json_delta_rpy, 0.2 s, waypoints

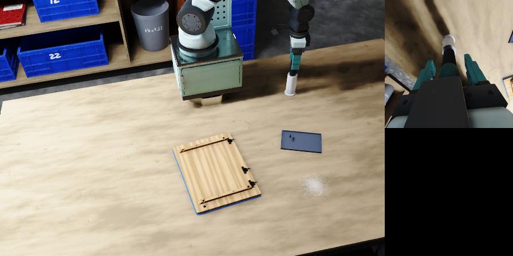R 98 338 166, 0 0 -100, 97 -26 0, 64. Camera 1352 -247 1173, -70 9 -71, 18 98 -6

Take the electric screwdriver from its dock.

{"arm": {"position": {"x": 0.0, "y": 0.1, "z": -0.9}, "rotation": {"roll": 0.1, "pitch": 0.0, "yaw": 0.0}}}
